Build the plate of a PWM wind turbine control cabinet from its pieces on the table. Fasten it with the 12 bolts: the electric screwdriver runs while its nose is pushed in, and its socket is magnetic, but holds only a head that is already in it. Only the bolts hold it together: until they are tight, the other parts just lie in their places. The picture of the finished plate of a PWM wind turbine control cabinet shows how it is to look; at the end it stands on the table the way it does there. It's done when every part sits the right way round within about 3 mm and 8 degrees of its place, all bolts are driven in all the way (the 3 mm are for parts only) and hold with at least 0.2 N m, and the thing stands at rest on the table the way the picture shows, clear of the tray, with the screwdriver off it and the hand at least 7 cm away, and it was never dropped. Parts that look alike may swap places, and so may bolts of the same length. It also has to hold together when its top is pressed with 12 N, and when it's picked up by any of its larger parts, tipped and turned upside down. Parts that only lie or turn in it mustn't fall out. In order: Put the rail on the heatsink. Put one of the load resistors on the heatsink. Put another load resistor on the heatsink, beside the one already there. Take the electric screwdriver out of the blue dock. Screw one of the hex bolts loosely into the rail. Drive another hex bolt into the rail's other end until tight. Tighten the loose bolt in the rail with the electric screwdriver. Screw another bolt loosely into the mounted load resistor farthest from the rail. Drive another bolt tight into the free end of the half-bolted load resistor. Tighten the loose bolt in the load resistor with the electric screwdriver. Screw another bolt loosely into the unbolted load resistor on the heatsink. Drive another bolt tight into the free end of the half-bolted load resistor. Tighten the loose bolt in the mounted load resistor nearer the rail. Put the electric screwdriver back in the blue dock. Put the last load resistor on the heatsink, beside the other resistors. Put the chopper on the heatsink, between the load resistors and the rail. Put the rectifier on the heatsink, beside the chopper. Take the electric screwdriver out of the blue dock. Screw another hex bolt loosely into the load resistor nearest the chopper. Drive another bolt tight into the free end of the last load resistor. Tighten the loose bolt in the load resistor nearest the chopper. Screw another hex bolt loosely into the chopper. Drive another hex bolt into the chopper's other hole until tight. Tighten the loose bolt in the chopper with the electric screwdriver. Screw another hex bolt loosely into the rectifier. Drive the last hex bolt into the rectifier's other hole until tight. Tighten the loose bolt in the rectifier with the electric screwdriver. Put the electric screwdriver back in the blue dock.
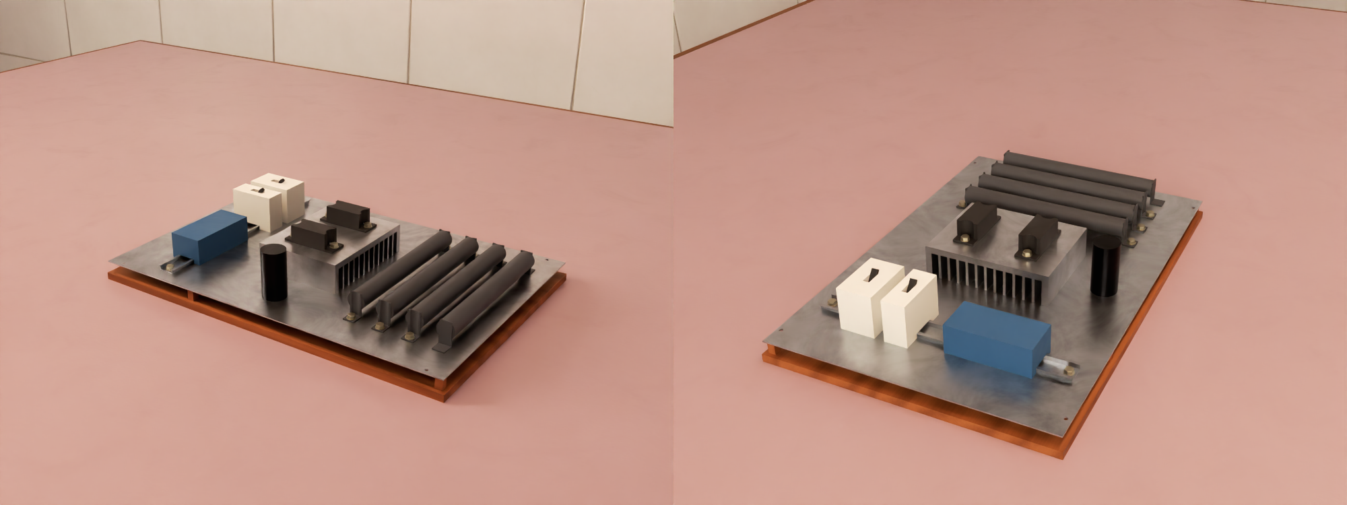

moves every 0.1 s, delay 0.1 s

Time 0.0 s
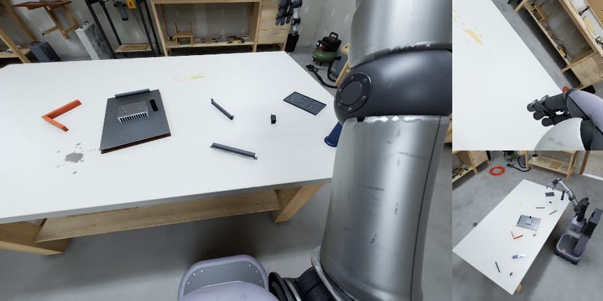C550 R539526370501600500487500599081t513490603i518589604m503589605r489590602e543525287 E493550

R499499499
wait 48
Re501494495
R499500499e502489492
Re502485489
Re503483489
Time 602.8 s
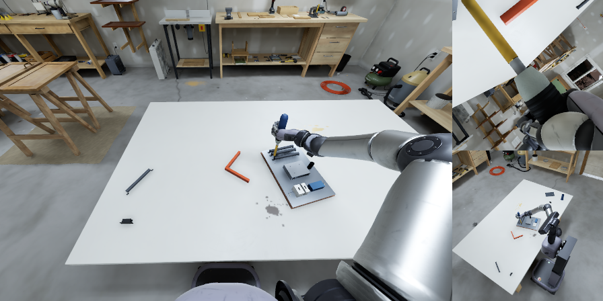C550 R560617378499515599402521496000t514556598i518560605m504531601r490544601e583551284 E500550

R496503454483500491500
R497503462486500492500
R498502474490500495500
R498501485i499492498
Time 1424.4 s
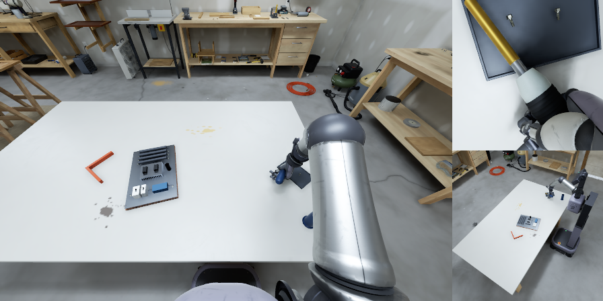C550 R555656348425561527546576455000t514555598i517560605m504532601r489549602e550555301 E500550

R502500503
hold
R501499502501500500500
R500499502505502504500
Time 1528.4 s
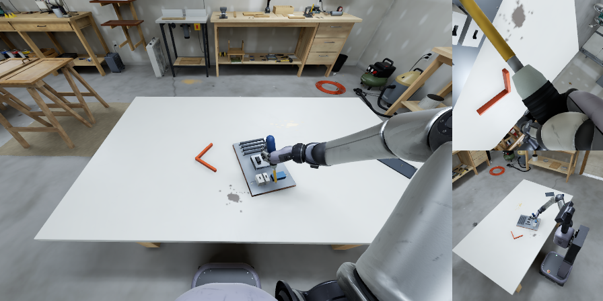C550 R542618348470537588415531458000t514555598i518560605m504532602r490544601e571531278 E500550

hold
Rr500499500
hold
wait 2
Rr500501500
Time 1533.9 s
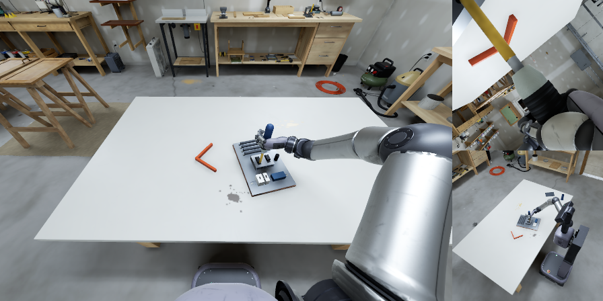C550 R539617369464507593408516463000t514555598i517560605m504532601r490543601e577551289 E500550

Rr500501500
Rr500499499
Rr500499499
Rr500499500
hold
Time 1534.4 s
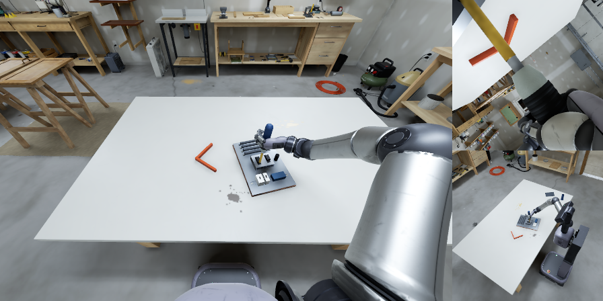C550 R539617369464507593408516463000t514555598i517560605m504532601r490544601e577551289 E500550

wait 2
R499499499
hold
R499500499
R499500499
R499501499
R499501499
R499501499t501509494
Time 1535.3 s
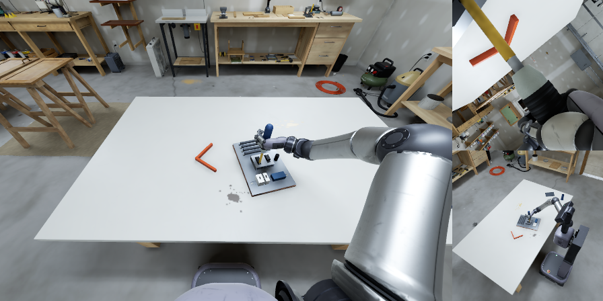C550 R539618369464507593408516463000t514555598i517560605m504532601r490544601e577551290 E500550

R499501499
Rt501509495m500499500
Rt501509495m500498499r500501500
hold
Rr500500499
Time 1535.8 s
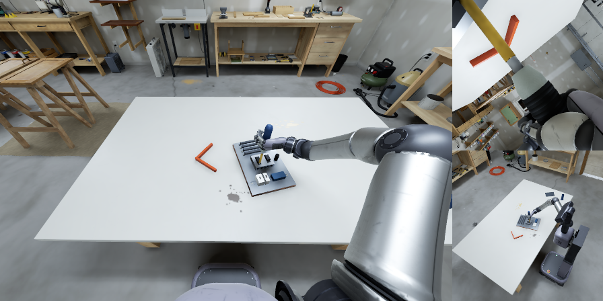C550 R539618369464507593408516463000t514555599i517560605m504532602r490544601e577552290 E500550

Rt501511494r500499500
hold
Rm500498499r500498499
Rt501513492r500499500
Rr500501500
R499499499r500501500
R499498499t501511493
R499497499t501510494r500498499
R499496499t501511494r500499500
Rt501510494
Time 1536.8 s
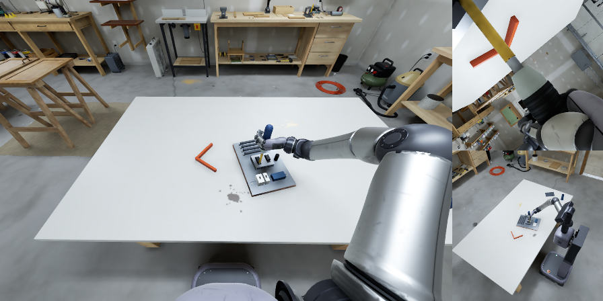C550 R539618369464508593408516463000t514555598i517560605m504532602r490544600e576551290 E500550

Rt501511493
Rt501513492
R500499499t501511493
R500500499t501510494
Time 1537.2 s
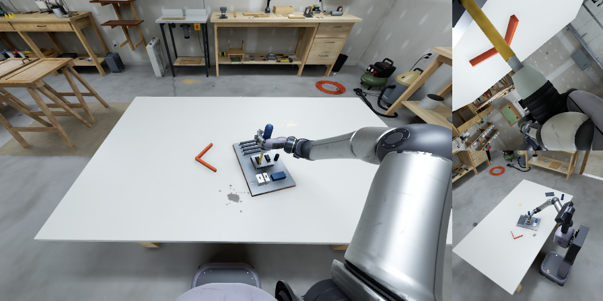C550 R539618369464507593408516463000t514555598i517560605m504532602r490543600e577551290 E500550

R500501499
R499501499
hold
hold
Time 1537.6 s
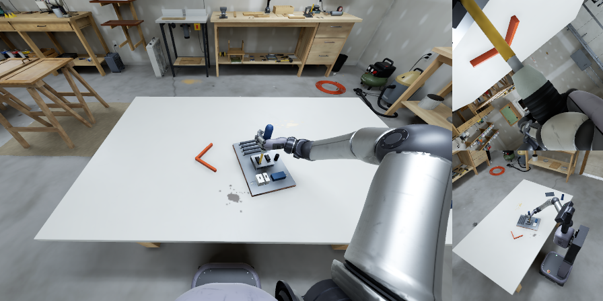C550 R539618369464507593408516463000t514555598i517560605m504532602r490543600e577552290 E500550

R499499499
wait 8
R499499499
R499500499
R498500498
R498500498
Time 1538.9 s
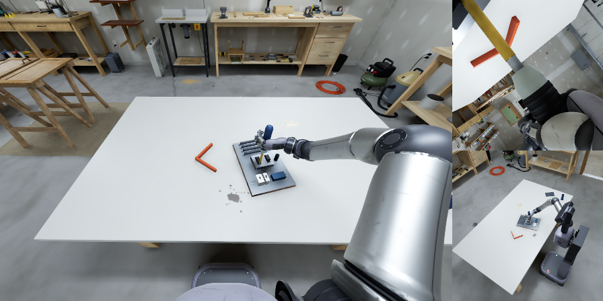C550 R539619369464507593408516463000t514555598i517560605m504532602r490543600e577552290 E500550

Rr500499499
Rt500510494
hold
Rr500499500
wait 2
Rr500501500
Rr500502501
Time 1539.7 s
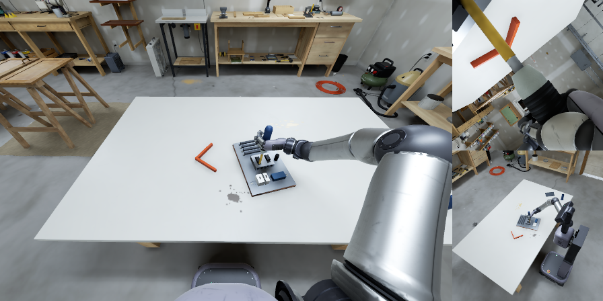C550 R539619369464507593408516463000t514555598i517560605m504532602r490543600e577552290 E500550

R499499499
R499500499r500499500
R499501500
R499501500r500499499
R499502500r500501500
R499503500
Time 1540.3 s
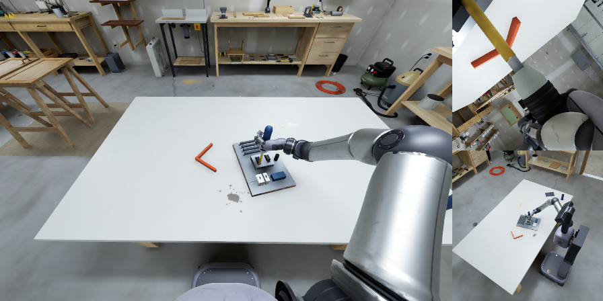C550 R539620369464507593408516463000t514555598i517560605m504532602r490542600e576553290 E500550

R499504500r500499500
R500504500t501510494r500498499
R500504500
R500504500r500501500
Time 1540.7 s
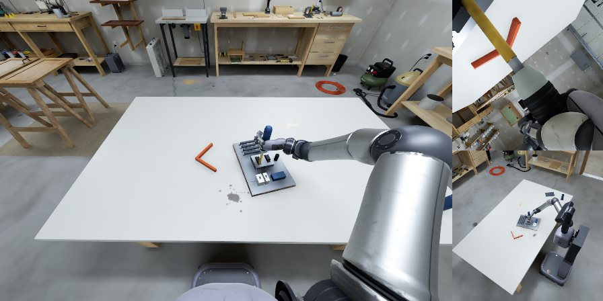C550 R539620370464507593408516463000t514555598i517560605m504532602r490542600e576553291 E500550

hold
Rr500501500
Rr500499500
Rt501511494i500493499r500501501
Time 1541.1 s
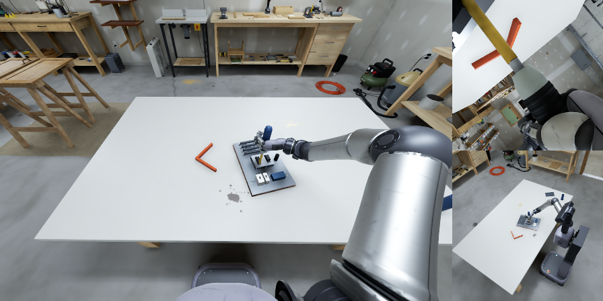C550 R539620370464508593408516463000t514555598i517560605m504532602r490543599e576553291 E500550

Rt501510494r500499500
hold
Rt501512492
Rt501511493r500501500
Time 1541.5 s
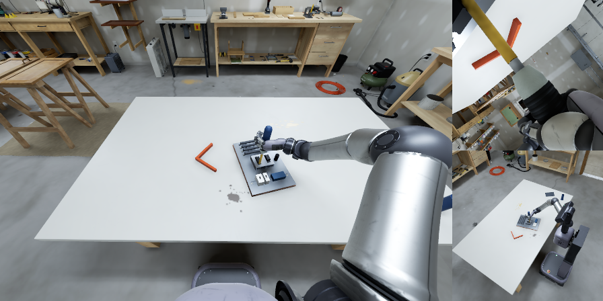C550 R539620370464508593408516463000t514555599i517560605m504532602r490542600e576553291 E500550

Rt501510494
Rr500502501
Rr500501501
hold
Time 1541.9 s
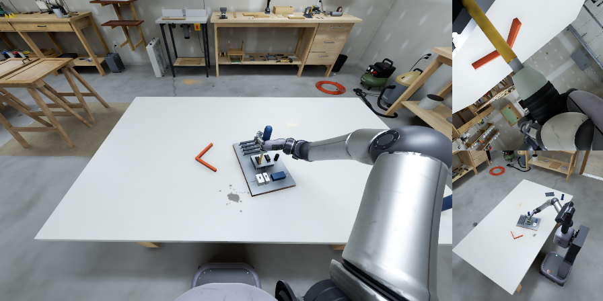C550 R539620370464508593408516463000t514555598i517560605m504532602r490543600e576553291 E500550

hold
hold
hold
hold
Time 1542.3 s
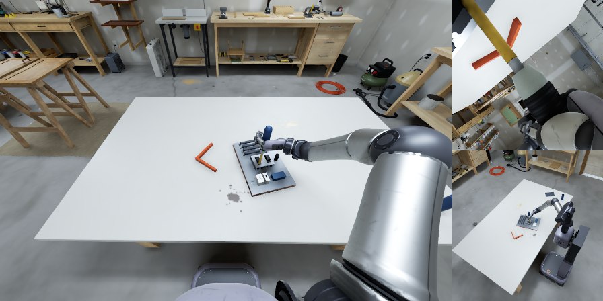C550 R539621370464508593408516463000t514555598i517560605m504532602r490544601e576554291 E500550

hold
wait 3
R499501499
R500499498
R500496498
